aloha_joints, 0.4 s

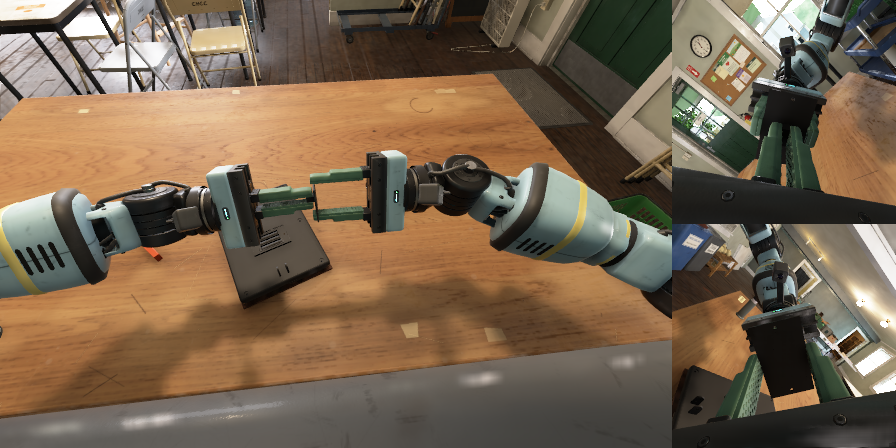R joints 77 44 -67 108 -32 32 -144, 457 -13 239, 0 100 0, 50 0 87, 44. L joints 97 47 -94 108 11 29 -2, 458 9 238, 2 -100 4, -50 -4 -87, 7. Torso joints 415. Base. Head -6 54. Camera 182 -8 552, 58 -6 -81, -10 -99 0
[1.698, 0.812, -1.644, 1.891, 0.198, 0.499, -0.028, 0.06, 1.347, 0.775, -1.161, 1.888, -0.552, 0.567, -2.521, 0.40, 0.415, 0.000, 0.000, 0.000, -0.105, 0.944]

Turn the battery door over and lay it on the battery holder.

[1.703, 0.815, -1.648, 1.892, 0.196, 0.501, -0.023, 0.00, 1.346, 0.777, -1.159, 1.889, -0.552, 0.569, -2.521, 0.52, 0.415, 0.000, 0.000, 0.000, -0.105, 0.944]
